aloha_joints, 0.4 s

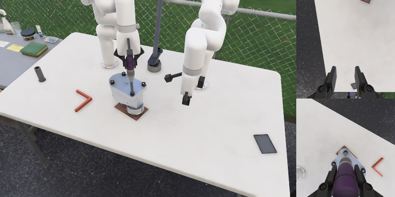R joints 16 11 30 81 -8 79 18, 484 40 393, 17 9 -98, 46 -89 -1, 37. L joints 38 -2 -37 106 -2 76 -89, 530 329 310, 0 0 -100, -100 0 0, 40. Camera 1255 409 1010, -66 -24 -71, -34 94 0
[0.666, -0.044, -0.649, 1.844, -0.029, 1.328, -1.548, 0.45, 0.274, 0.186, 0.531, 1.420, -0.147, 1.379, 0.320, 0.41]

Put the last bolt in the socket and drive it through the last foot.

[0.666, -0.043, -0.649, 1.844, -0.029, 1.328, -1.548, 0.45, 0.274, 0.185, 0.530, 1.438, -0.149, 1.365, 0.322, 0.00]
